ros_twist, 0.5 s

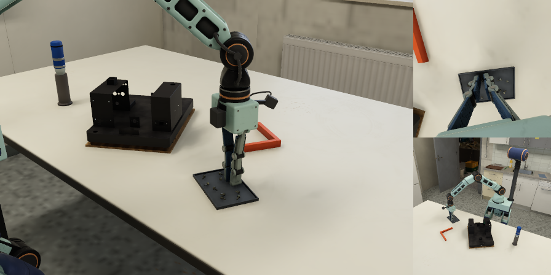R 462 -403 23, 0 0 -100, -31 -95 0, 12. Base. Camera -203 -953 514, 66 62 -42, 69 -73 0

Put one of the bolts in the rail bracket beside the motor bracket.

twist: {linear: {x: 0.000, y: 0.000, z: 0.001}, angular: {x: 0.00, y: 0.00, z: 0.00}}
gripper: {position: 0.006}
cmd_vel: {linear: {x: 0.000, y: 0.000}, angular: {z: 0.000}}
